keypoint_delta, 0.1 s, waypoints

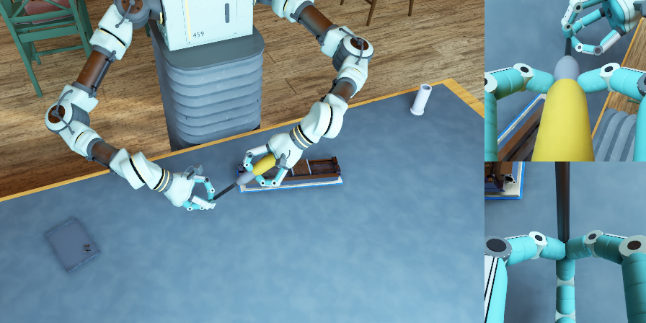R -86 936 713, 75 66 8, -24 38 -89, 0, tips 0 -7 133, 7 4 132, -7 4 133. L 28 828 727, -72 69 -11, -69 -72 -8, 24, tips 0 21 132, 17 -9 132, -18 -11 132. Base. Camera 986, 0 73 68, 100 0 0

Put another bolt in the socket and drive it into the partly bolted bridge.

R511485502477527497474526497t500503497i497497498m505497497 L500499500510511497489490504t501485489i480514481m514509490 B500500500
